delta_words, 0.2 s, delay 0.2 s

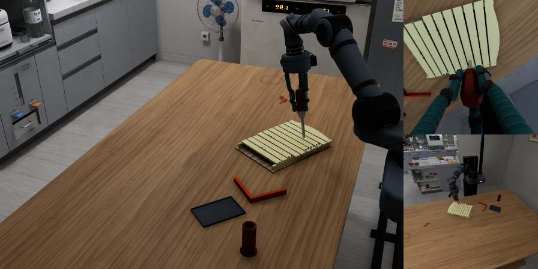R 353 775 1574, 15 97 -18, 43 10 90, 32. Base. Camera 945, -1 49 87, 100 2 0

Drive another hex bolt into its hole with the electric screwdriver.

R left 73 up 1 away 8 tipaway 9 tipleft 6 close 13 B500500500
